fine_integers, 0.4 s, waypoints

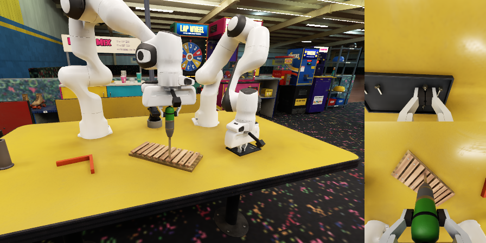R 499 -17 219, -3 -1 -100, 0 -100 1, 36. L 496 335 15, 0 0 -100, 25 -97 0, 2. Camera 1155 -175 401, -91 29 -30, 30 95 1
49942,-1658,21888,31342,61,-447,3608,49647,33476,1516,-31153,-3996,17,169

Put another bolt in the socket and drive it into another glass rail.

52992,-1710,21548,31287,114,-2734,10,49632,33424,2270,-31149,-4010,27,0
